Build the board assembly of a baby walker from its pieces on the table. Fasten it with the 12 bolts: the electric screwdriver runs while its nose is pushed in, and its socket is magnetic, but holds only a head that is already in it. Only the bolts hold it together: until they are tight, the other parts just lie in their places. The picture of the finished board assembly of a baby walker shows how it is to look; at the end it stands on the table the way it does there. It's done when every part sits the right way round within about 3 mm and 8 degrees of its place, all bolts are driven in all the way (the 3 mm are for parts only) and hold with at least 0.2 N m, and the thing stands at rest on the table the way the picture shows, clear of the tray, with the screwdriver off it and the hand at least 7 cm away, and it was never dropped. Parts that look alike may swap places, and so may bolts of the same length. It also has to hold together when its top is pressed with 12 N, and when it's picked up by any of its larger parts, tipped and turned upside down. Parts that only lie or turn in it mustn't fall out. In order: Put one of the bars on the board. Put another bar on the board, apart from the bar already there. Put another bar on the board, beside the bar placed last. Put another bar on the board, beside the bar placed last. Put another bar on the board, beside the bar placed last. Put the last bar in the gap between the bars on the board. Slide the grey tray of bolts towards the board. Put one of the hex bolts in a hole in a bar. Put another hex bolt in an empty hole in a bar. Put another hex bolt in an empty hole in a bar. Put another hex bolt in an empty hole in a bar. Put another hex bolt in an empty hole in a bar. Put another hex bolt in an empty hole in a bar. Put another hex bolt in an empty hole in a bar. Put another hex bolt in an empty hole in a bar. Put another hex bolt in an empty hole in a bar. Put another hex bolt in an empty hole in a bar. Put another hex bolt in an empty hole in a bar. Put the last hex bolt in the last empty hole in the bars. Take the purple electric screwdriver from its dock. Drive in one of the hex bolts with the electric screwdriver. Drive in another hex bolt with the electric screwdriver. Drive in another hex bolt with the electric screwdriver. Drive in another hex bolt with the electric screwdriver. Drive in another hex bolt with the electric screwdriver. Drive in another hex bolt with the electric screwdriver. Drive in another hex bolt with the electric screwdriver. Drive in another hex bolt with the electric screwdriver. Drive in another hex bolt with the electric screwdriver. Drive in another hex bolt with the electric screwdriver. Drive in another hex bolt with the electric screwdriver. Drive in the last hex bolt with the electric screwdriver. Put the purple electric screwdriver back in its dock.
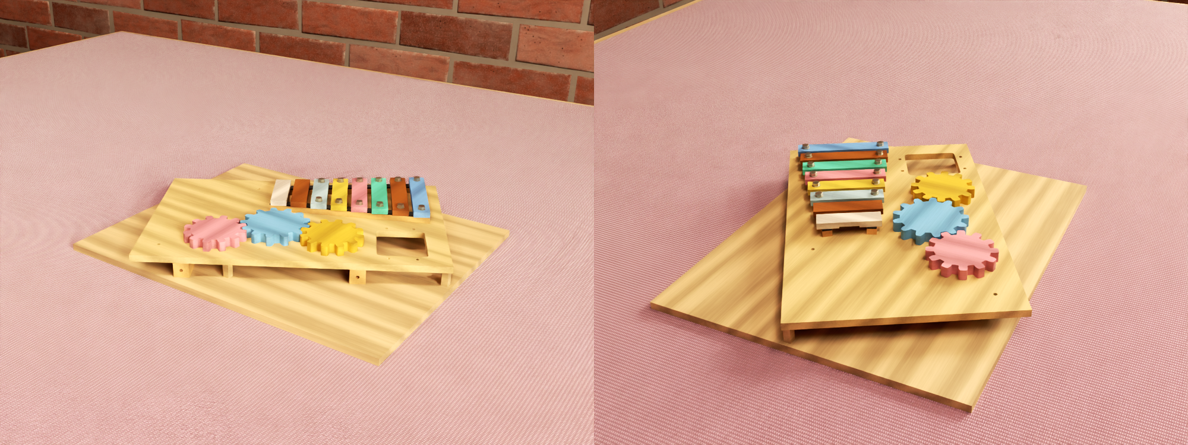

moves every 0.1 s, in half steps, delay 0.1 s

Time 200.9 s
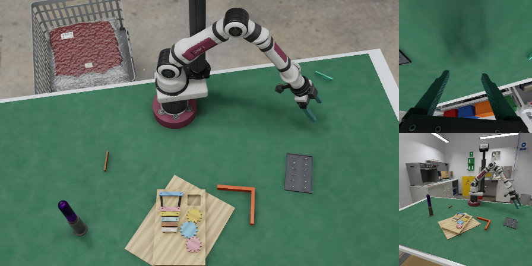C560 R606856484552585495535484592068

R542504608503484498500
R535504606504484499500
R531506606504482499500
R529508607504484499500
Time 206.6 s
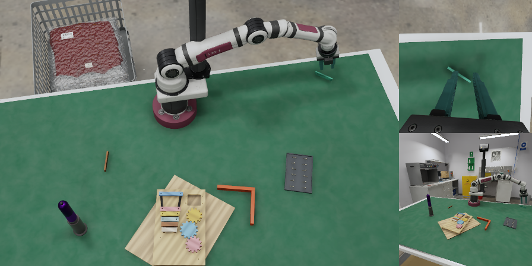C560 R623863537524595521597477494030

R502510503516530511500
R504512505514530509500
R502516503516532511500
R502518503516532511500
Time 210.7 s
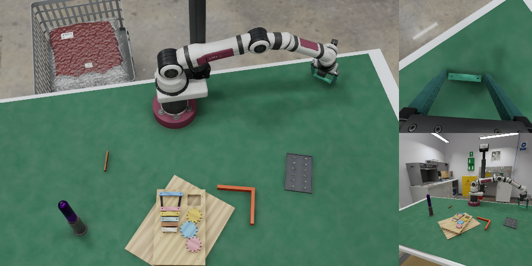C560 R622873534520593532586500448080

R500510500
R500510500
R500508500500500500492
hold
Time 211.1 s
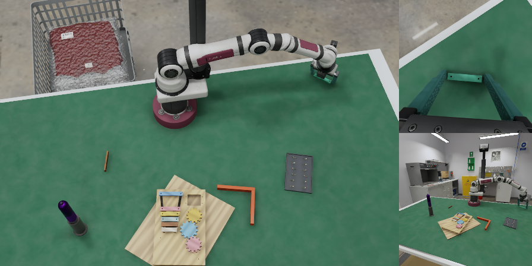C560 R622875534520593532586500448080

hold
R500500500500500500492
hold
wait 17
R500492500
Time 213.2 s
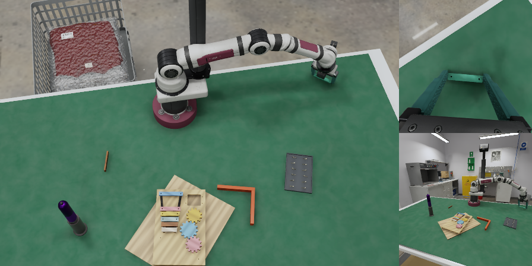C560 R622875534520593532586500448073

R499476498
R496466481
R488466454500498500500
R482472429501494502500
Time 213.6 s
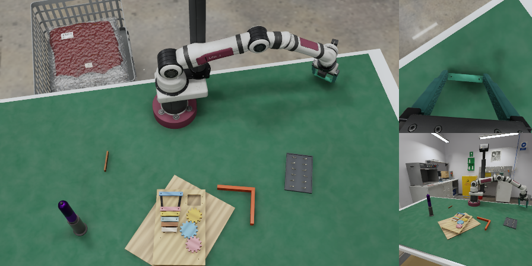C560 R621870531520593532586499448073

R475478409500492503500
R470482398500494503500
R466484396498494501500
R461486397498492501500
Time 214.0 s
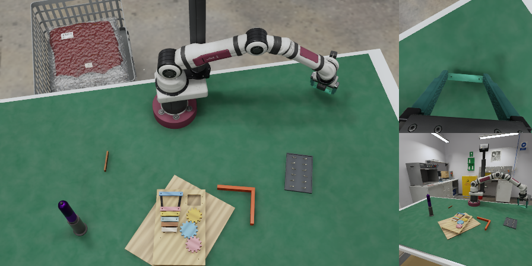C560 R616865511519592534588499452073

R457488398498492501500
R454490400500492503500
R450490402500492503500
R446492403498492501500
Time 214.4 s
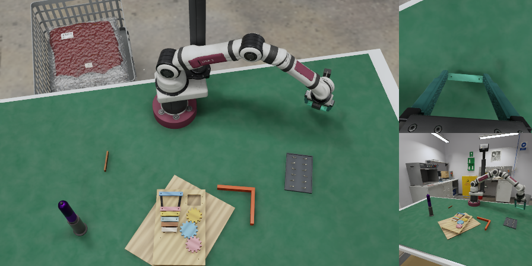C560 R606862489517592535590499457073

R443492406498492501500
R440492408500492503500
R437492407500494503500
R435494411498494501500
